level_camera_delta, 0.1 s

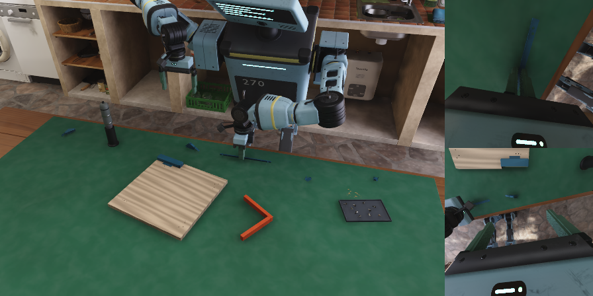R -170 612 1183, 0 100 0, -96 0 28, 110. L 67 874 1101, 0 100 0, 26 0 97, 7. Base. Camera 889, -1 60 80, 100 1 0

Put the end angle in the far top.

L500500500500500500497
